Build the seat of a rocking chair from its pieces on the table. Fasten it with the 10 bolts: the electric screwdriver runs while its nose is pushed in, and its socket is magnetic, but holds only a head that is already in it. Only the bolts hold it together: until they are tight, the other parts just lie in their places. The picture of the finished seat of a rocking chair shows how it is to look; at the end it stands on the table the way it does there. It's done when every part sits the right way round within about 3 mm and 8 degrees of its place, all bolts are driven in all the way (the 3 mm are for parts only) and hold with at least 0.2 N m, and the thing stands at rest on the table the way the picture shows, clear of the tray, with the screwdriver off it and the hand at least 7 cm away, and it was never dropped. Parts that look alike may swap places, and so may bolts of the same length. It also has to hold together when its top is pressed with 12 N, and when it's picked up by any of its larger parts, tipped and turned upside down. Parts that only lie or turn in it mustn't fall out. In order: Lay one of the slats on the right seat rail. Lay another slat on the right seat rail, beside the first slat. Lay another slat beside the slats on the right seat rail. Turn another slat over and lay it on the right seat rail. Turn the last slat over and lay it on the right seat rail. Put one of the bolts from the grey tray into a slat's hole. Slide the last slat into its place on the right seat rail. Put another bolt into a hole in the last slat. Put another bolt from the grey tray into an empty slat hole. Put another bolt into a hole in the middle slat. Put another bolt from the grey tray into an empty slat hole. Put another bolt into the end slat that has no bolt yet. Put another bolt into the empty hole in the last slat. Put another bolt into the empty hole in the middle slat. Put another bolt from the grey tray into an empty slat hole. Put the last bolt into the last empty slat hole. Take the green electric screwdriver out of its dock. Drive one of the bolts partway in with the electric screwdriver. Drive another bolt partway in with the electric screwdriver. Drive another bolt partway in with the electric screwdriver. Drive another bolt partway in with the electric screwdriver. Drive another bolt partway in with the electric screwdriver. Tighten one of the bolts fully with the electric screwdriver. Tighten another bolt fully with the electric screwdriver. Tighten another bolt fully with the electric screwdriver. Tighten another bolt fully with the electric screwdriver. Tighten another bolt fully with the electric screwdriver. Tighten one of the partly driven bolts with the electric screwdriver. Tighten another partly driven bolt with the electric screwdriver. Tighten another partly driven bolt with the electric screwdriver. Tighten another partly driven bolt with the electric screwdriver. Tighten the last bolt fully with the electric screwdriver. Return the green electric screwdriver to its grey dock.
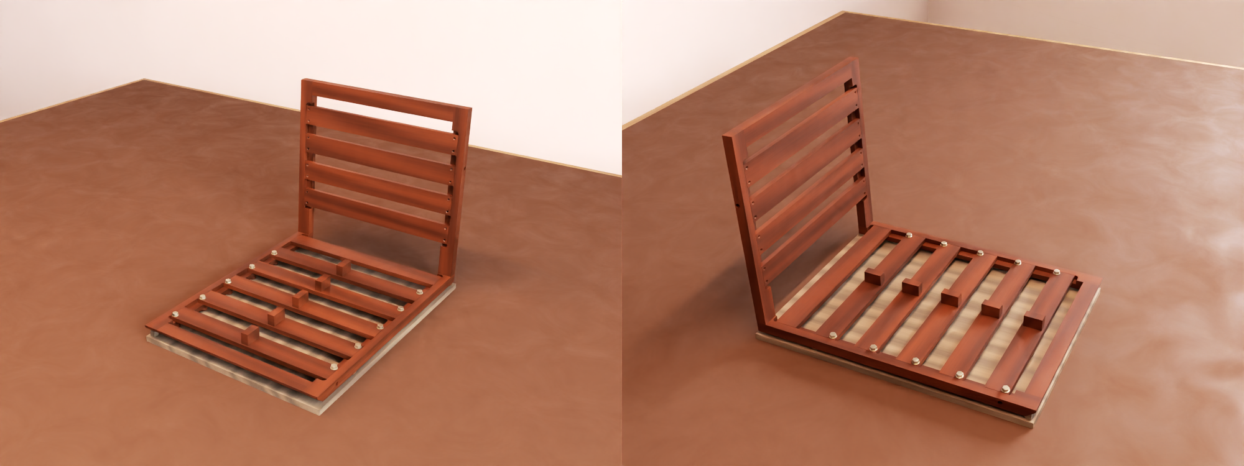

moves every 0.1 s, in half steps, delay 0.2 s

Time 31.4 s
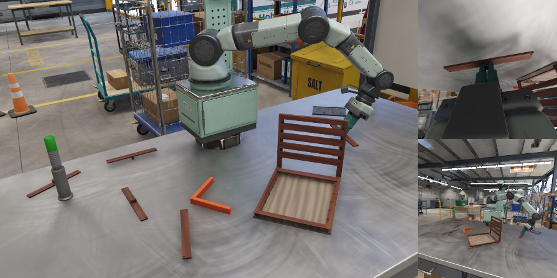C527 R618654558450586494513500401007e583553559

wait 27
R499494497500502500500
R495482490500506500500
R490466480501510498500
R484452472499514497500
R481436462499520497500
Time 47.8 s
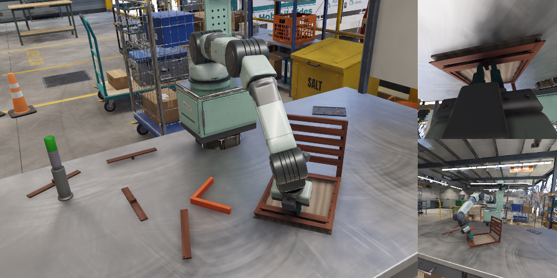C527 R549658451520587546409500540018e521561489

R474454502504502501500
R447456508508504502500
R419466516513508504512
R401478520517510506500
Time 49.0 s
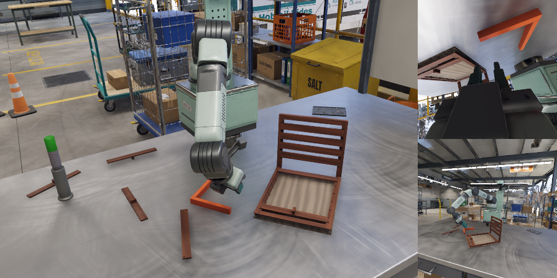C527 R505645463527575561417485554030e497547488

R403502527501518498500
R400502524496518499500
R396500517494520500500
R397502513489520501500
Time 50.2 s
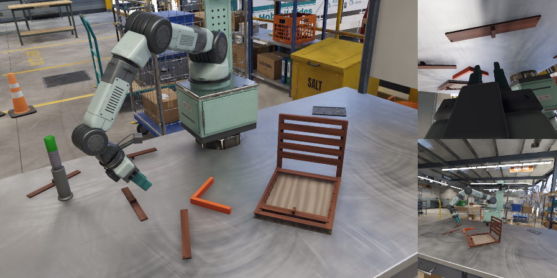C527 R441648476545584531447496585030e455541499

R487520502497502503500
R496514501
hold
hold
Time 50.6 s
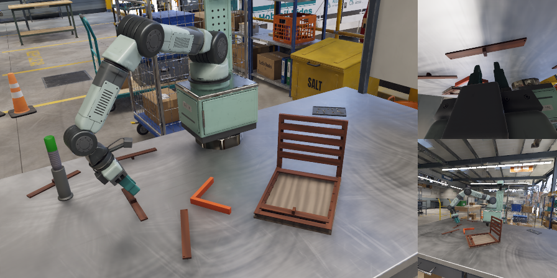C527 R433653477544586525451500587030e450544501

hold
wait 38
R500502500500500500496
R500506500
R501510498
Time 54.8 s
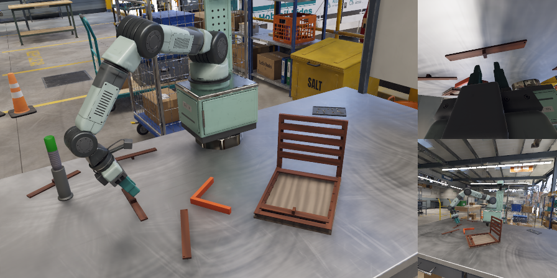C527 R433654477544586525451500587030e449545501

R501514498500500500505
R501516498500500500505
R501516498
R501514498500500500497
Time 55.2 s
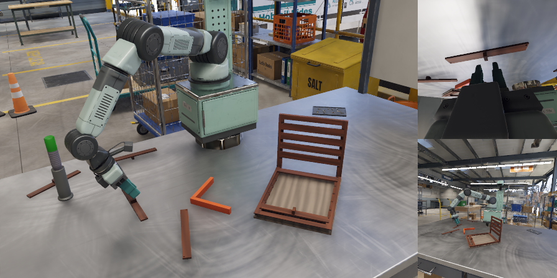C527 R433656477544586525451499587021e449546500

R498514499
R498514499
R500514500
R500512500
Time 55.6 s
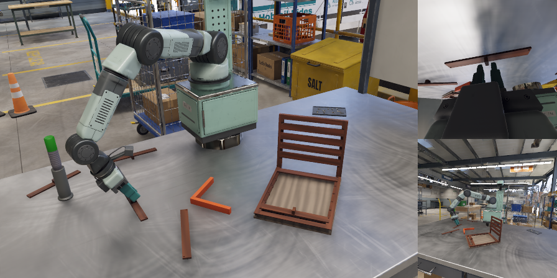C527 R433660476544586525451499587018e449549500

R500508500
R500504500
R500502500
R500502500500500500496
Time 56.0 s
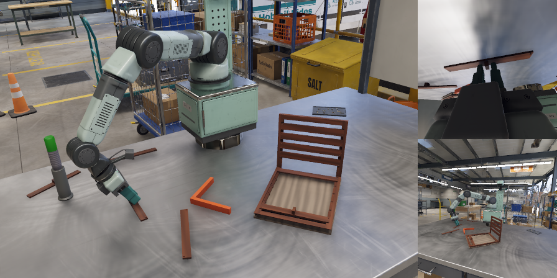C527 R433662476544586525451499587018e448551499

hold
hold
R500500500500500500496
hold
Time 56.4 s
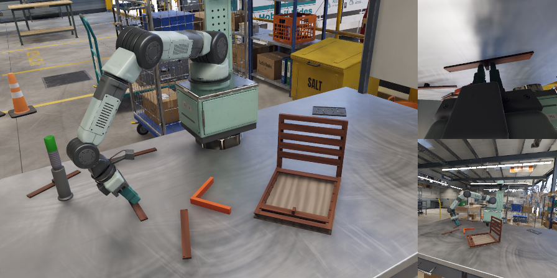C527 R433662476544586525451499587014e448552499

R500500500500500500497
hold
R500500500500500500497
hold
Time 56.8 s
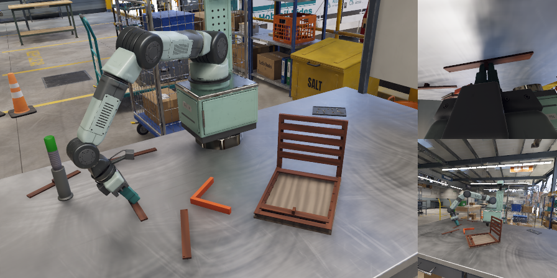C527 R433662476544586525451499587008e448552499

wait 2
R500494500
R500488500
R500482500
R500478500
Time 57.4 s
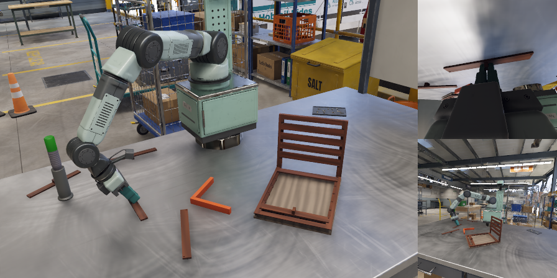C527 R433661476544586525451500587007e448551499

R500476500
R500476500
R500480500
R500486500
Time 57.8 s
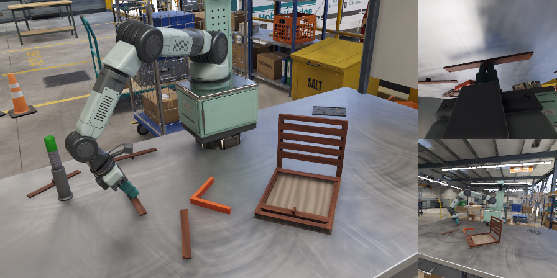C527 R433657476544586525451500587007e449547500

R500494500
hold
hold
hold
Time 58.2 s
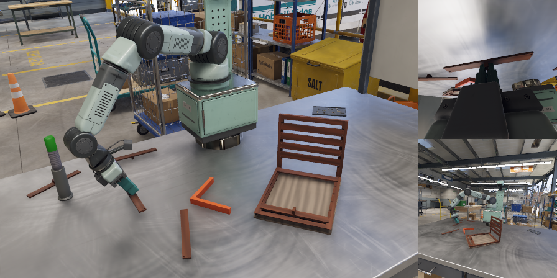C527 R433654476544586525451499587007e449545500

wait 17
R499500502500502500500
R491498508500504500500
R481498513500508500500
R477496518500516500500
R483496513501520503500
R518496485501508503500
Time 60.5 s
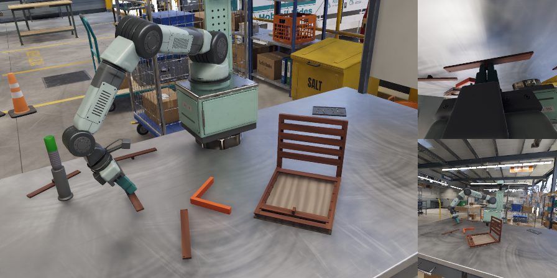C527 R431654478545586523454499589007e448545501

R558496456502492501500
R582494442500484500500
R586496448500482500500
R589496451500482500500
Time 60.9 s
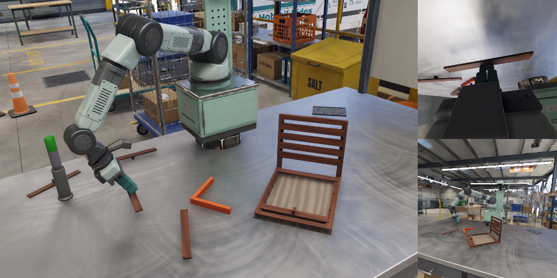C527 R435653475545587522459498591007e450543500

R589496453500482500500
R588494455500482500500
R589494459500482500500
R594494463500482500500
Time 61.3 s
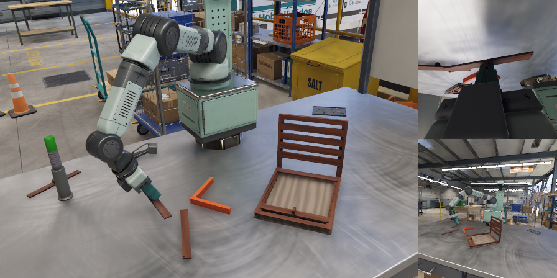C527 R454652464541587528447498585007e463543495

R592496469502482501500
R599496473500482500500
R595498480500482500500
R598496483500482500500
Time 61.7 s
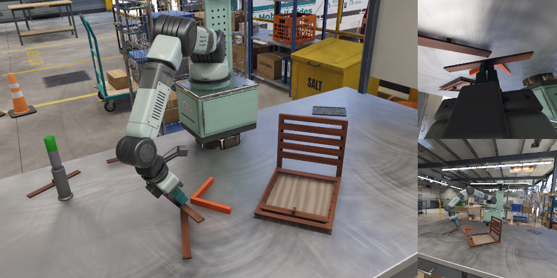C527 R475651456537587534436497576007e476544491

R597498487500484500500
R599496492500482500500
R599496499500482500500
R601494501500484500500
